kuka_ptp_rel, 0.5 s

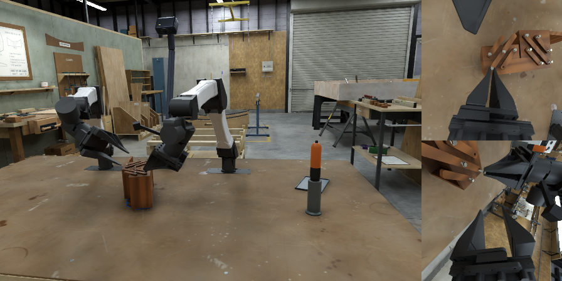R joints 21 38 60 34 45 32, 513 24 187, 22 85 -48, -29 53 80, 40. L joints 12 32 70 72 56 107, 467 82 141, -5 -56 -83, -100 -4 9, 5. Camera 1331 450 419, -96 -17 -21, -17 99 -3

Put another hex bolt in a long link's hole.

L: PTP_REL {A1 0.00, A2 0.29, A3 0.00, A4 0.39, A5 -0.04, A6 0.00}
L: GRIP(0.0)
